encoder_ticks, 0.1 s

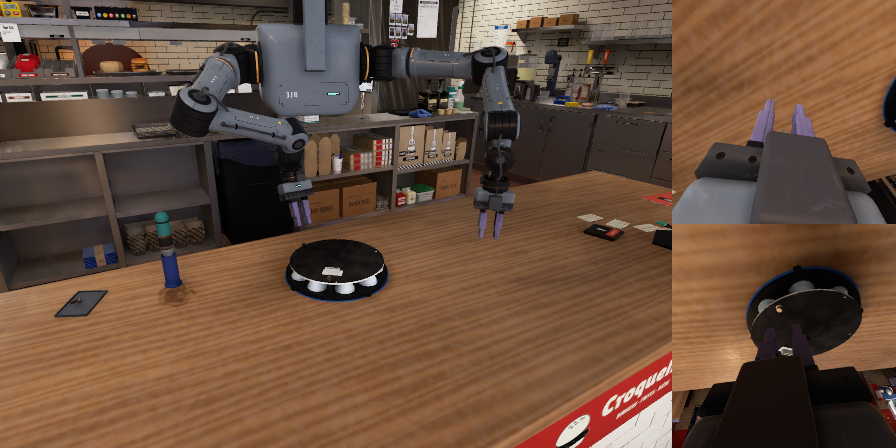R joints 74 22 -117 132 -73 -55 -1, 277 -80 131, 35 13 -93, -33 94 1, 23. L joints 92 52 -121 83 -57 4 95, 523 398 147, 6 -3 -100, -46 -89 0, 28. Torso joints 492. Base. Camera 1417 -244 597, -90 21 -38, 23 97 0
2888,2300,713,3549,1215,1425,2032,23,3097,2640,669,2993,1397,2099,3126,28,492,0,0,2048

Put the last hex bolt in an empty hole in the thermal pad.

2907,2287,709,3560,1198,1440,2067,23,3100,2642,669,2995,1394,2099,3126,28,491,0,0,2048
